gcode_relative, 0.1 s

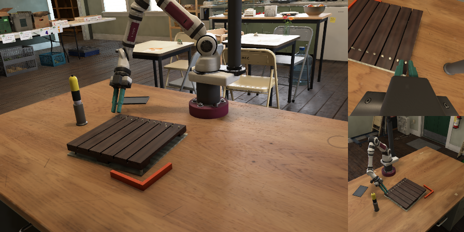R 309 -240 72, 57 24 -78, 34 -94 -4, 13. Camera 1049 673 506, -71 -59 -38, -62 78 -7

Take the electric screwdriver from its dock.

G91 G1 X1.9 Y-4.4 Z15.1 A-0.4 B1.5 C-1.9 S53.0
